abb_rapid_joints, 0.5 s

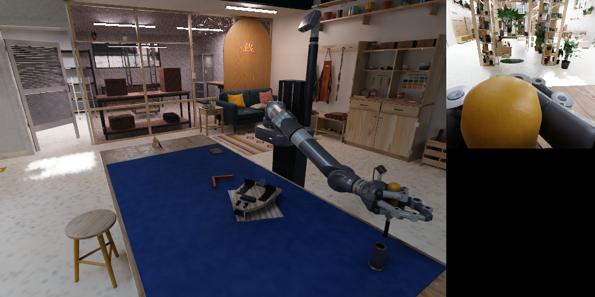R joints -51 83 47 48 129 32 -106, 358 959 272, 12 99 3, 99 -12 -2, 0, tips 0 -12 173, 30 -42 62, 0 4 175, -30 -41 63. Torso joints 767. Base. Camera 1134 1188 690, -47 -82 -33, -86 50 -2
MoveAbsJ [-50.8,83.2,47.2,48.5,129.1,31.6,-106.4], vmax, fine, tool0;
g_MoveTo 0.0;
Set_thumb [0.0,-11.5,173.3];
Set_index [30.3,-41.5,62.2];
Set_middle [0.0,3.7,175.3];
Set_ring [-30.3,-40.7,62.7];
Set_torso [767.2];
Set_base [0.0,0.0,0.0];

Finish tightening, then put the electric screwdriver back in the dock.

MoveAbsJ [-50.8,81.4,45.9,49.6,130.9,30.8,-105.9], vmax, fine, tool0;
Set_thumb [0.0,15.4,162.2];
Set_index [30.3,8.1,24.6];
Set_middle [0.0,-8.2,25.1];
Set_ring [-30.3,10.9,23.1];
Set_torso [735.1];
